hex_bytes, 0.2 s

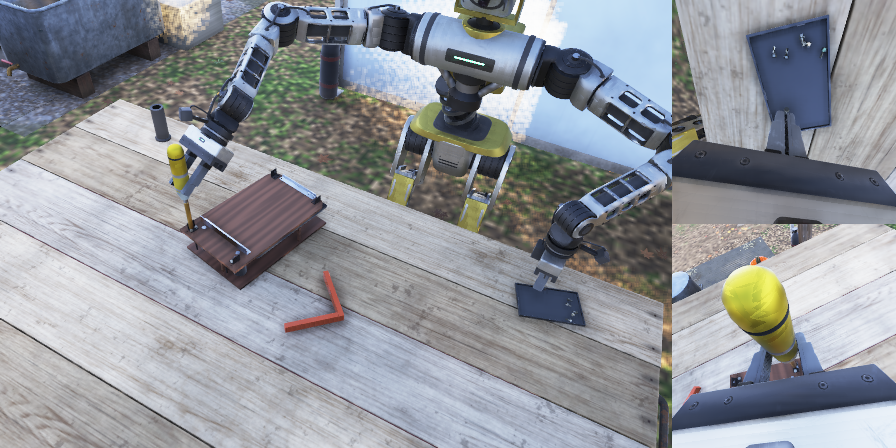R -293 706 822, -53 64 -56, -73 0 69, 33. L 524 879 728, 0 100 0, -55 0 -83, 2. Base. Camera 921, 4 70 71, 100 -6 0

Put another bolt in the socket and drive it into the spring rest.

7E97FC7D6800800800C8E800800800800800800FFF800800800
